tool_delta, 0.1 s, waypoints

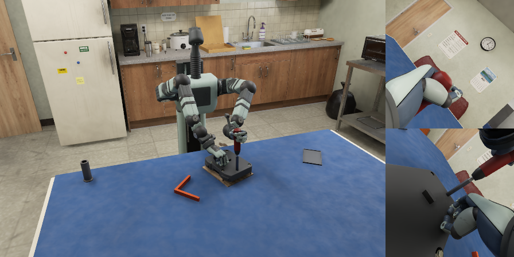R 124 796 1174, 17 97 -18, 69 -24 -68, 0, tips 15 30 90, 16 49 92, 5 37 62, -8 34 55. L 171 588 1102, -48 -28 -83, -87 8 48, 0, tips 19 -22 102, 17 -28 98, 5 -39 71, -9 -36 66. Base. Camera 1615, -1 44 90, 100 3 0

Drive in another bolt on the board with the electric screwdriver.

R500499502500501500501t500498502i500500500m500500499r500500500 L495500499500499500501t497479494i505520483m501503491r500502489 B500500500
